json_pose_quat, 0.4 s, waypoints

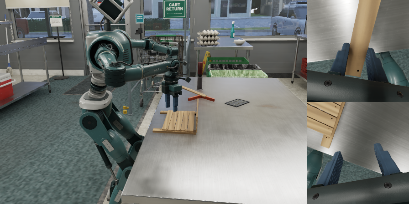R 374 -335 172, -1 0 -100, 50 -87 -1, 56. L 408 239 151, 0 0 -100, -50 -87 0, 30. Base. Camera 320 -1629 631, -2 95 -32, 100 2 -2
{"right": {"position": [0.374, -0.335, 0.172], "rotation": [0.003, -0.966, -0.259, 0.003], "gripper": 0.056}, "left": {"position": [0.408, 0.239, 0.151], "rotation": [0.000, 0.966, -0.259, 0.001], "gripper": 0.030}, "base": [0.000, 0.000, 0.000]}

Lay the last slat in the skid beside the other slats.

{"right": {"position": [0.373, -0.335, 0.173], "rotation": [0.003, -0.966, -0.259, 0.002]}, "left": {"position": [0.408, 0.240, 0.151], "rotation": [0.001, 0.966, -0.259, 0.002], "gripper": 0.000}, "base": [0.000, -0.028, 0.043]}
